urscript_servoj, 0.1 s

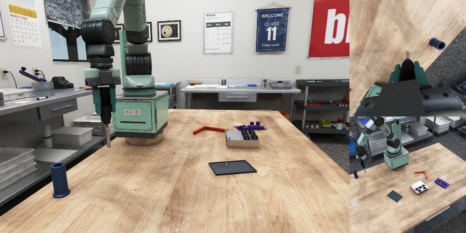R joints 69 23 -20 121 13 38 -50, 34 -427 245, 1 0 -100, -73 -68 0, 33. Camera 391 -1065 372, -21 95 -22, 98 21 -2
servoj([1.1971, 0.4074, -0.3467, 2.1079, 0.2293, 0.6603, -0.8793])
rq_move(165)

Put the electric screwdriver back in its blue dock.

servoj([1.3018, 0.4769, -0.3664, 1.9796, 0.2570, 0.7287, -0.9249])
rq_move(255)
